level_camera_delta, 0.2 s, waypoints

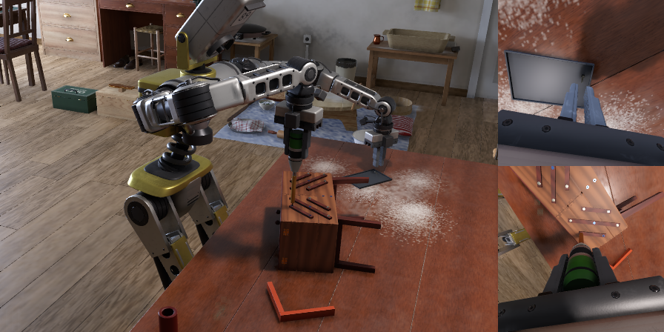R 133 575 1361, 0 100 0, 86 0 -51, 37. L 479 836 1893, 0 100 0, 89 0 45, 12. Base. Camera 885, 1 41 91, 100 -2 0

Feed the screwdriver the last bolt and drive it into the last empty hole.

R500501500500500500463 L500500500
